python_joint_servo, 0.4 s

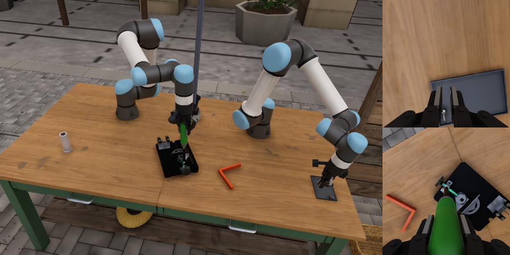R joints 34 18 79 99 89 -122, 505 40 279, 1 3 -100, -42 -91 -3, 33. L joints -48 18 108 116 87 34, 507 694 83, -8 -17 -98, -99 13 6, 11. Camera 1505 226 1048, -79 -12 -60, -18 98 3
right.servo_j([0.585, 0.313, 1.386, 1.722, 1.554, -2.125])
right.gripper.move(0.033)
left.servo_j([-0.837, 0.313, 1.888, 2.020, 1.516, 0.601])
left.gripper.move(0.011)

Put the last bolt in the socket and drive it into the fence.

right.servo_j([0.582, 0.327, 1.419, 1.750, 1.572, -2.119])
right.gripper.move(0.024)
left.servo_j([-0.886, 0.370, 1.910, 2.269, 1.569, 0.630])
